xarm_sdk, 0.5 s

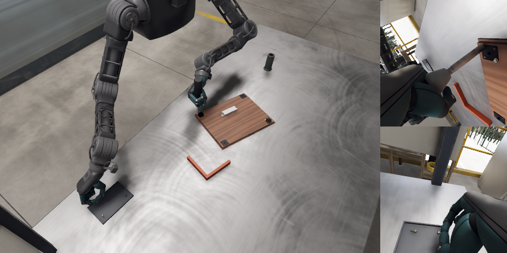R 392 -734 32, 27 -7 -96, -27 -96 -1, 0, tips 18 40 106, 20 52 108, 7 45 63, -11 43 55. L 415 -163 121, 91 -31 -26, 39 86 33, 0, tips 37 -65 102, 20 -35 72, 5 -34 71, -9 -30 68. Base. Camera 936 -801 962, -45 47 -76, 72 69 0
right.set_servo_cartesian([392.4, -734.1, 31.7, -179.6, -16.2, -16.0])
right.set_gripper_position(0)
right.move_thumb(17.9, 39.6, 105.9)
right.move_index(20.0, 52.1, 107.7)
right.move_middle(6.5, 44.7, 63.0)
right.move_ring(-10.7, 42.8, 55.4)
left.set_servo_cartesian([414.9, -163.5, 120.8, 128.3, 65.1, 106.7])
left.set_gripper_position(0)
left.move_thumb(36.8, -65.3, 101.6)
left.move_index(19.6, -34.7, 71.8)
left.move_middle(5.5, -34.3, 71.2)
left.move_ring(-9.0, -29.9, 67.5)
base.move(0.0, 0.0, 0.0)

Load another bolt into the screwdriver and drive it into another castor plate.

right.set_servo_cartesian([415.0, -644.0, 60.3, -179.0, -28.9, 8.9])
right.move_thumb(18.7, 43.4, 104.5)
right.move_index(20.3, 47.8, 104.9)
right.move_middle(6.5, 43.9, 63.6)
right.move_ring(-10.8, 42.8, 55.3)
left.set_servo_cartesian([420.2, -157.8, 121.7, 138.4, 66.4, 116.2])
left.move_thumb(34.1, -72.0, 97.7)
left.move_index(21.8, -43.7, 55.8)
left.move_middle(6.5, -44.4, 53.2)
left.move_ring(-9.1, -41.9, 48.5)
